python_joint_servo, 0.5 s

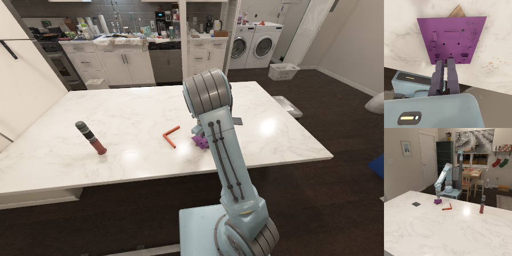R joints -30 34 -31 109 4 55 115, 523 49 837, -7 -5 -100, 64 -77 0, 8. Torso joints 407. Base. Camera 21 176 1398, 71 -8 -70, -12 -99 0
arm.servo_j([-0.517, 0.592, -0.541, 1.898, 0.077, 0.958, 2.000])
arm.gripper.move(0.008)
torso.move(0.407)
base.move(0.000, 0.000, 0.000)

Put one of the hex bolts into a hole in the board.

arm.servo_j([-0.516, 0.592, -0.541, 1.898, 0.078, 0.958, 1.999])
arm.gripper.move(0.000)
base.move(0.000, -0.012, 0.000)
